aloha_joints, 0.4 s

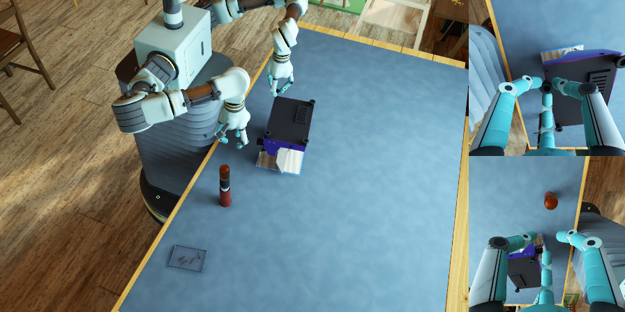R joints 143 56 -124 114 -96 110 45, 396 -311 1073, 0 0 -100, -85 52 0, 37, tips 0 -27 147, 23 13 147, -23 13 147. L joints 112 20 -97 108 -101 102 82, 423 38 999, -1 0 -100, 88 48 -1, 20, tips 0 17 146, 16 -9 146, -17 -9 146. Torso joints 296. Base. Camera 713 -1063 2034, -24 57 -79, 92 40 1
[1.963, 0.353, -1.693, 1.880, -1.771, 1.779, 1.437, 0.14, 0.000, 0.017, 0.146, 0.016, -0.009, 0.146, -0.017, -0.009, 0.146, 2.504, 0.971, -2.171, 1.981, -1.670, 1.920, 0.784, 0.26, 0.000, -0.027, 0.147, 0.023, 0.013, 0.147, -0.023, 0.013, 0.147, 0.296, 0.000, 0.000, 0.000]

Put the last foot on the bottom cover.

[1.942, 0.372, -1.706, 1.902, -1.790, 1.761, 1.446, 0.04, 0.000, 0.013, 0.144, 0.011, -0.006, 0.144, -0.011, -0.006, 0.143, 2.504, 0.970, -2.171, 1.981, -1.670, 1.920, 0.785, 0.26, 0.000, -0.027, 0.147, 0.023, 0.014, 0.147, -0.023, 0.013, 0.147, 0.296, 0.000, 0.000, 0.000]
